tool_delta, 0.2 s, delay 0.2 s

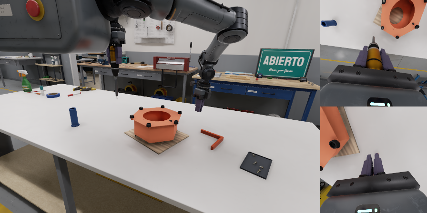R 228 325 883, -11 99 0, 72 8 69, 9. L -206 57 774, 0 100 0, 89 0 -45, 35. Base. Camera 1221, 1 33 94, 100 -2 0

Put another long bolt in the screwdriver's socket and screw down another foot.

R450525557491493509501 L500500499500500500465 B500500500
